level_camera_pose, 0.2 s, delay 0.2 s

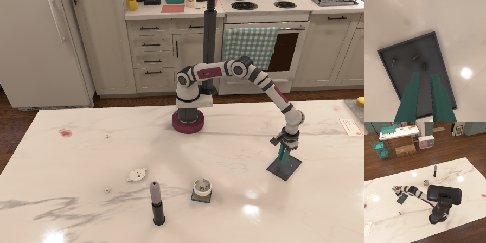R 421 922 825, 0 100 0, -38 0 92, 15. Camera 964, -1 64 77, 100 2 0
R605730456500600500462500592015

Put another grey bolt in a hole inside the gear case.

R605735456500600500462500592011
